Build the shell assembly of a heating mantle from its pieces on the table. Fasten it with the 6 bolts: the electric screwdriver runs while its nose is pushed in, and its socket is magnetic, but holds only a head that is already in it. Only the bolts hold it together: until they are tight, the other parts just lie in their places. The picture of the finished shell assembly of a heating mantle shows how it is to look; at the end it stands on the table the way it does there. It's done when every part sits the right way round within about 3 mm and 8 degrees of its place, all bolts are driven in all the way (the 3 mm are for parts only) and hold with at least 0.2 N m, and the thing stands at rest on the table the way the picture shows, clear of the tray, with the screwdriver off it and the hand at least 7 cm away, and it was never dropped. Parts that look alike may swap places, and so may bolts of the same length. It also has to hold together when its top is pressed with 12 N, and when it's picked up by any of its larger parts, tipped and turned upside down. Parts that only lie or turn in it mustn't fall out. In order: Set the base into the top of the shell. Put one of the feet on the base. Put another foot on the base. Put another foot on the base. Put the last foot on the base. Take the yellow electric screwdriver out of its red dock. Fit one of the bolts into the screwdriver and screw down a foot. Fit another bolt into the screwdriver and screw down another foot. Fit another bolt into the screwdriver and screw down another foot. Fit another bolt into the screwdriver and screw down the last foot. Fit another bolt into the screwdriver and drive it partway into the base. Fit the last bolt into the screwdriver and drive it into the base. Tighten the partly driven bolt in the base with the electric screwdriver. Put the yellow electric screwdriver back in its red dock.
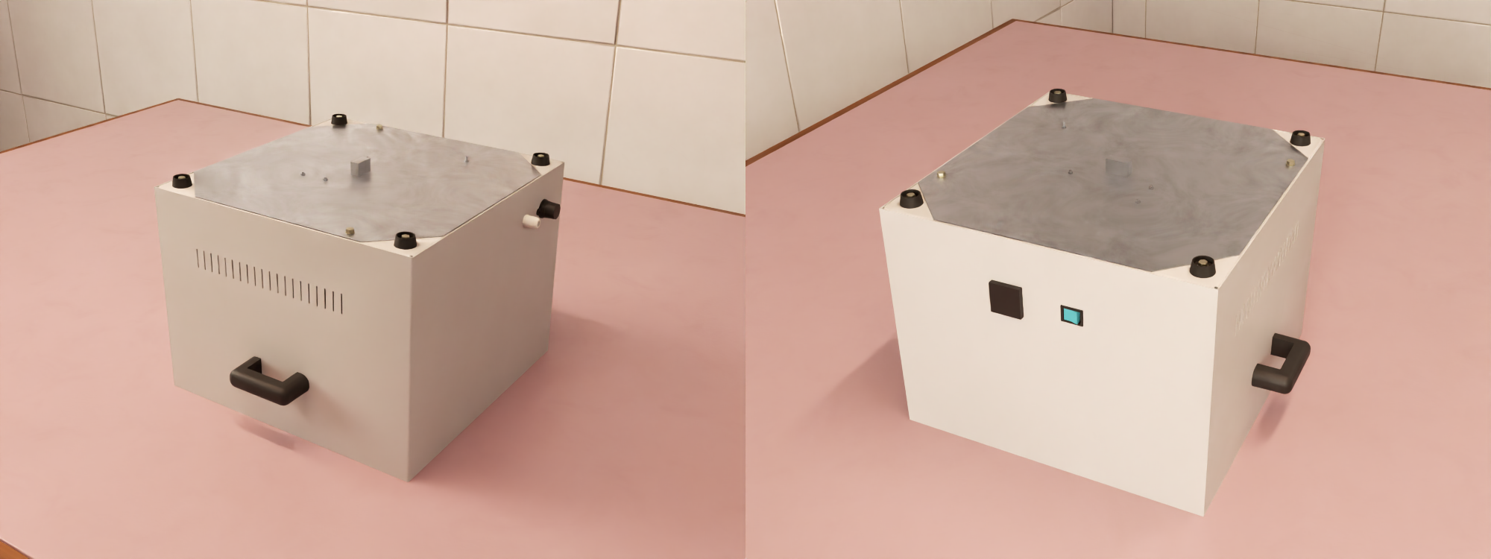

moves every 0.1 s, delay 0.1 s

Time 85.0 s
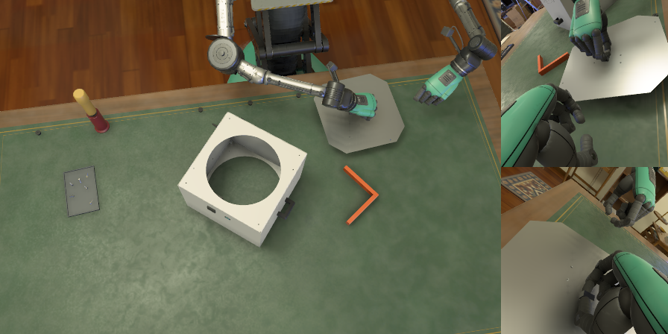C569 R590809422509599506599490512000t517538606i519556608m507545563r490543556l478542551e482767442 L634800430481598508570508571007t517469607i518437608m506456574r490460566l479461559e656777520

R482466487500519501500e476481495 L465466478508492515500t500499500i500501500m500500501r500500501l500500501
R481466487500519500500 L465466478508494513500t500502500m500500501r500500501l500500501
R481466487500519500500 L465465477508496512500t500503501r500500501
R481467487500519501500 L464465476508496511500
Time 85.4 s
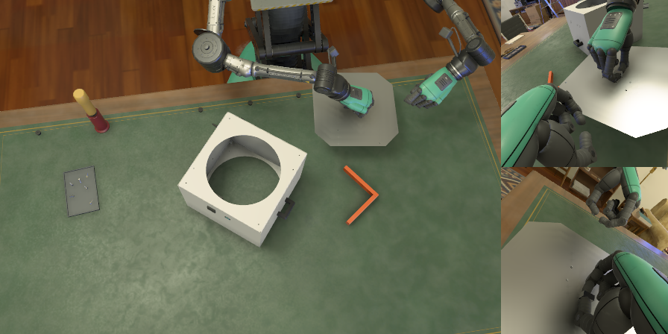C569 R582795416510599504598490484000t517538606i519556608m507545563r490543556l478542551e473759440 L619786421460590516560512579005t517467606i518439608m506457574r490460566l479461560e652778505

R481466487501519501500 L462466477509497509500
R481466486501519501500 L461466478509498508500
R481467485500519501500 L461466479509499506500
R480468484500519501500 L463467479509499504500
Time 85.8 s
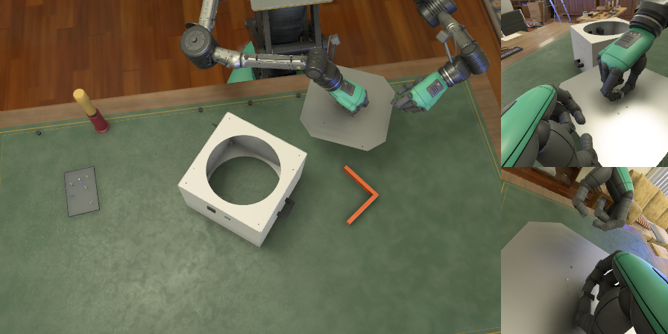C569 R575781410510599502590492458000t517538606i519556608m507545563r490543556l478542551e467753440 L603771411448581526556509583006t518468606i518438608m506457574r490460566l479461560e645774488

R477470484500519501500e489480500 L463467478509499502500
R476472484500519501500t504517490 L462467477509499501500
R474476482500519501500 L461466477509499499500
R472480480500519501500 L461465477508498497500
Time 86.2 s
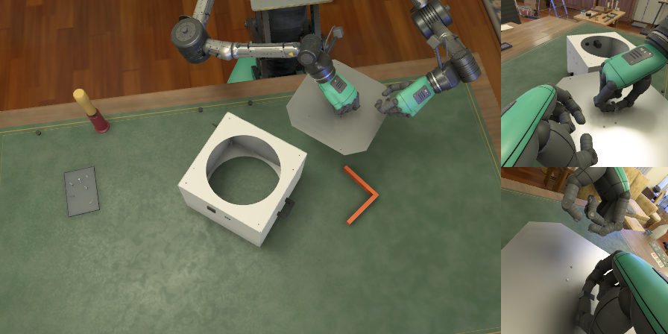C569 R566771404509600499577492437000t517538606i519556608m507545563r490543556l478542551e464747440 L590759403446576536555500584006t518468606i518438608m506457574r490460566l479461560e638767476

R470484478501519501500 L461465477507497495500
R470487477500519502500 L461466479507497494500
R469491476500519502500 L464469481506496493500
R468494476500519501500 L469473483504495493500e471458485
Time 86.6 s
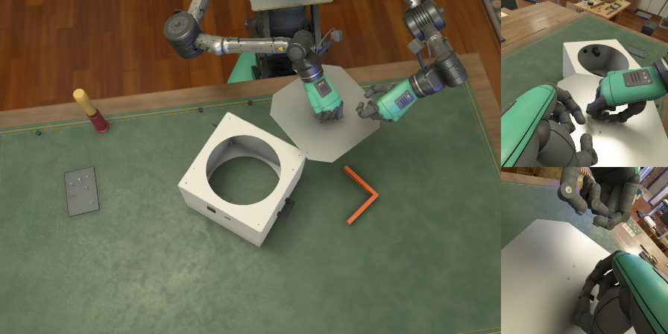C569 R554764394507600498557494418000t518538606i518556608m507545563r490543556l478542551e460743441 L573744393449574544552486584006t518468606i518438608m506457574r490460566l479461560e624751462

R467496476500519501500 L478480487502496495500
R468497476500519501500e492494504 L486487492501497497500e487476496
R469499477500519501500 L494494496
R469499477500519501500 L499497499
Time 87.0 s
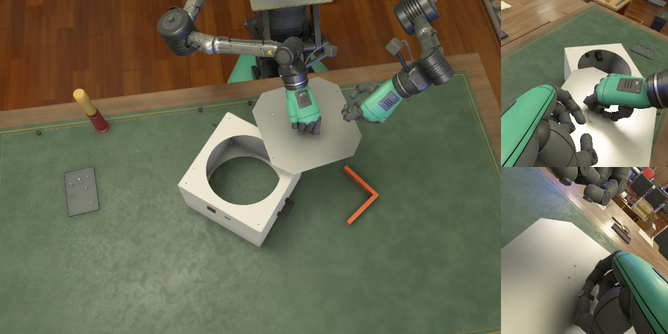C569 R539763382505600496529495404000t518538606i518556608m507545563r490543556l478542551e455741443 L563736387453576546546477586006t518468606i518438608m506457574r490460566l479461560e614735457

R469501478500519501500
R468501479500519502500 L500500501500500500500
R468502479500519502500
R469501477500519501500e500495500 L500499501
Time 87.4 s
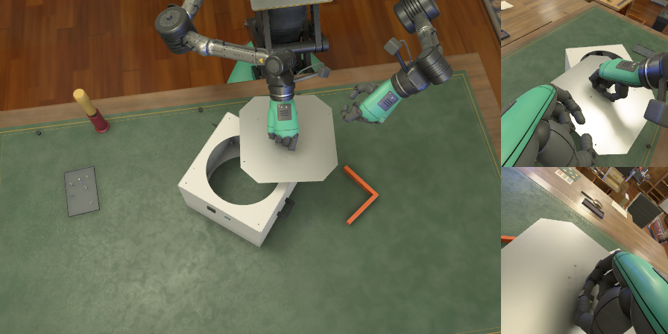C569 R526764372502600496502496400000t518538606i518556608m507545563r490543556l478542551e455740443 L563736387453576545546477586006t518468606i518438608m506457574r490460566l479461560e614735457

R469501477500519501500
R468500478499519501500
R469501478499519502500
R469501478500519501500
